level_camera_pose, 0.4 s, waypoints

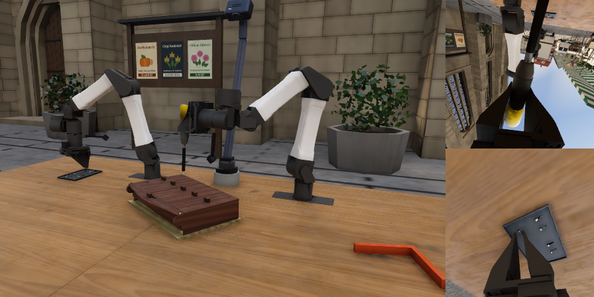R -585 337 1336, -4 100 1, 79 4 -62, 13. L -128 138 1060, -78 -3 63, -63 -4 -78, 29. Camera 368, 0 19 98, 100 -1 0
R354584584496600501579504438013 L468535515422497563437496422029

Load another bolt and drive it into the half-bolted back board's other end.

R353585582497600500596503473013 L468535515422497563437496422024
